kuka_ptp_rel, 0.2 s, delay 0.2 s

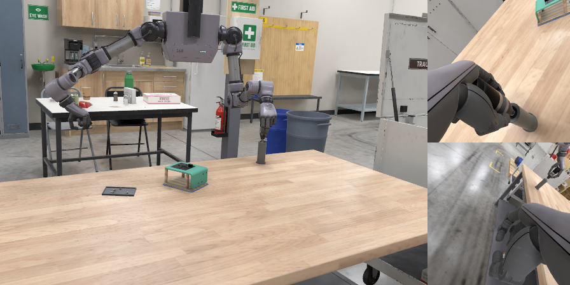R joints -3 60 76 96 -92 -108, 312 -558 118, 0 -1 -100, -7 100 -1, 7, tips 15 31 108, 22 62 109, 5 43 74, -11 40 66, -27 38 59. L joints 2 7 113 12 -78 -7, 482 282 153, 0 0 -100, -98 17 0, 26, tips 15 -28 124, 22 -69 125, 5 -68 125, -12 -43 56, -28 -40 51. Torso joints 527. Base. Camera 2364 -441 560, -94 24 -23, 24 97 6

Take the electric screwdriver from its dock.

R: GRIP(6.9)
L: PTP_REL {A1 2.72, A2 0.88, A3 3.68, A4 0.90, A5 -6.20, A6 1.52}
L: GRIP(11.3)
